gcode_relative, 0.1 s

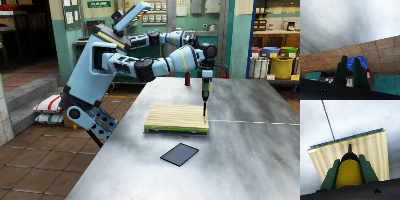R 575 -520 175, 0 0 -100, -26 -97 0, 37. L 774 294 175, 40 34 -85, -64 77 0, 13. Base. Camera 215 -1663 563, 7 94 -34, 100 -8 -3

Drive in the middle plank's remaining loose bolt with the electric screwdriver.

T1 G91 G1 X0.0 Y0.0 Z0.0 A0.0 B0.0 C0.0 S0.3
